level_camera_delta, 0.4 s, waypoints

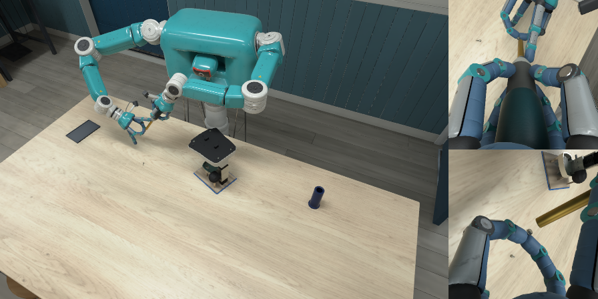R -382 959 989, 79 57 -23, -16 -17 -97, 0, tips 0 -4 111, 89 0 115, 0 6 111, -90 0 114. L -297 831 971, -53 82 20, -64 -54 55, 22, tips 0 17 122, 20 0 123, 0 -18 123, -16 0 123. Base. Camera 1079, -1 74 67, 100 1 0

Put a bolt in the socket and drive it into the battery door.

R500500500500500500500t500502498i504500497m500494495r498500498 L499501499500500500485t502478487i466501476m507532477r528501481 B500500500
